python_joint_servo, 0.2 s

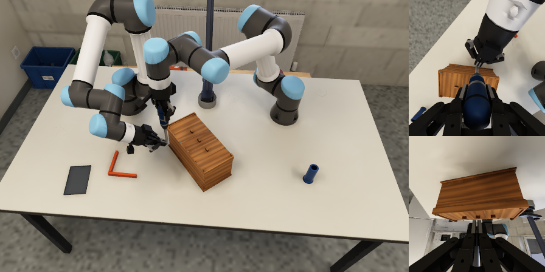R joints -4 3 111 86 50 50, 461 -158 219, -31 68 -67, -91 -42 -1, 2. L joints 43 24 55 81 90 0, 450 -135 383, 1 -2 -100, -69 -72 1, 34. Camera 1195 72 1197, -62 -5 -78, -8 100 0
right.servo_j([-0.071, 0.051, 1.941, 1.496, 0.865, 0.877])
right.gripper.move(0.002)
left.servo_j([0.757, 0.425, 0.964, 1.408, 1.566, -0.006])
left.gripper.move(0.034)

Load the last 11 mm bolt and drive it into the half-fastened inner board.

right.servo_j([-0.071, 0.049, 1.945, 1.499, 0.865, 0.876])
right.gripper.move(0.016)
left.servo_j([0.760, 0.423, 0.970, 1.415, 1.573, -0.003])
left.gripper.move(0.024)
